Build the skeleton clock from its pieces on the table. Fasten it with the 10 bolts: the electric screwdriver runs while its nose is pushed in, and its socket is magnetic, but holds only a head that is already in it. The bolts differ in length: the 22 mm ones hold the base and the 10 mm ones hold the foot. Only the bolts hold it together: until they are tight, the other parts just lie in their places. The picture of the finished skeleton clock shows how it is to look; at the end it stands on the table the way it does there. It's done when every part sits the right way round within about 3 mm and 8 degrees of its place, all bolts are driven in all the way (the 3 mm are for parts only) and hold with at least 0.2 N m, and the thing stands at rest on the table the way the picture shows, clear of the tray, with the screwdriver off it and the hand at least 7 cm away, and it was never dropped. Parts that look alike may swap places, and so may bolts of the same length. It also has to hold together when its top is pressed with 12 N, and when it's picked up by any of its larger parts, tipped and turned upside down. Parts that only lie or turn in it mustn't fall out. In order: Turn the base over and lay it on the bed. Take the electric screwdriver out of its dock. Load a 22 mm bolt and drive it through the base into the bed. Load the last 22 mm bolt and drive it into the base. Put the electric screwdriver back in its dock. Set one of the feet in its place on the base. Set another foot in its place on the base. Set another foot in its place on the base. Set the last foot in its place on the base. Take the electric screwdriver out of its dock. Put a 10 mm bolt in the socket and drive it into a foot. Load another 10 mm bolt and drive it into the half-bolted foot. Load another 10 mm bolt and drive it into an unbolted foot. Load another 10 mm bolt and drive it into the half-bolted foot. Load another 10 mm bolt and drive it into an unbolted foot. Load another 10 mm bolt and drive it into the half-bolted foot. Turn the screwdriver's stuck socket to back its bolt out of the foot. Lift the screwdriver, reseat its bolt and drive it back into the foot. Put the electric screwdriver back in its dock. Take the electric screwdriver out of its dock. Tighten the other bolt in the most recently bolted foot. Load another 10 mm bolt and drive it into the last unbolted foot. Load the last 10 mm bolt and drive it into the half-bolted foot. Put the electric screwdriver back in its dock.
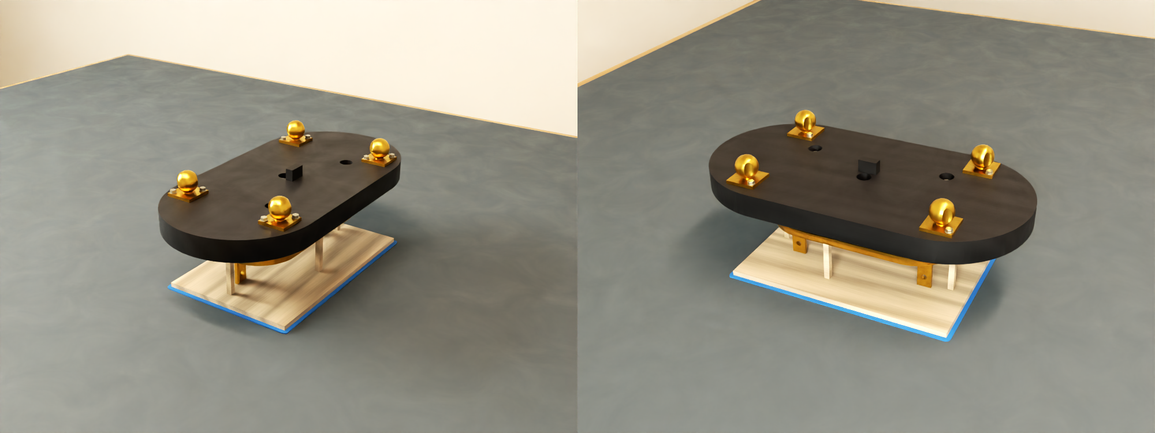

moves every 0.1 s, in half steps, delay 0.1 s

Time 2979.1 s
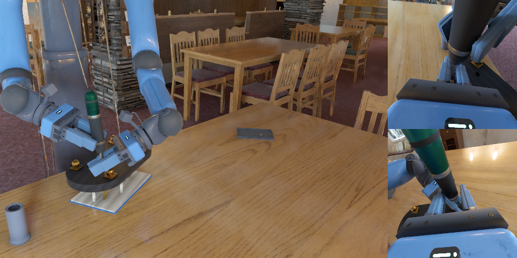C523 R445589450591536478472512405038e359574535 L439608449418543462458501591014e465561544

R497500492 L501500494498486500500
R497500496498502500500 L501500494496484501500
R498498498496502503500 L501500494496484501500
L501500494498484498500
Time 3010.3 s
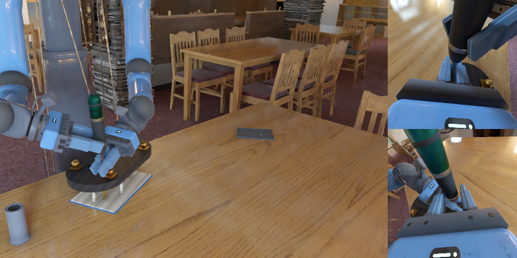C523 R447589449589537526520519404037e369572508 L443608445461546420409497542014e454572570

hold
hold
hold
hold
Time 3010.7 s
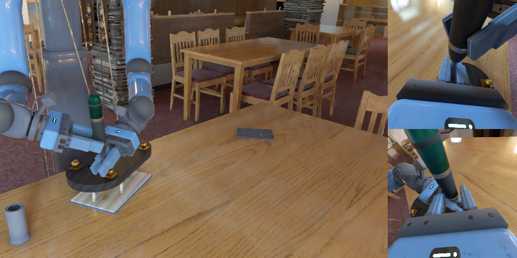C523 R447588449589537526520519404037e369572508 L443608445461545420409497542014e454572570

hold
hold
hold
hold
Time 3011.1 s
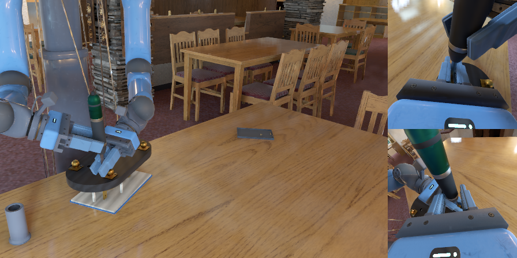C523 R447588449589537526520519404037e369572508 L443608445462545420409497542014e454572570

hold
hold
hold
hold
